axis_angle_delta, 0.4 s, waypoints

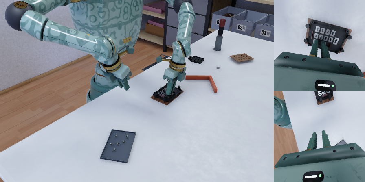R 412 -294 900, 0 42 -91, 100 0 0, 18. L 485 -76 796, -10 -15 -98, -5 99 -14, 11. Base. Camera 1021 -900 1446, -55 62 -55, 75 67 0

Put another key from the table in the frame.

right position: 0.0 0.0 0.0
left position: 0.1 0.0 -0.4; gripper: 0.6
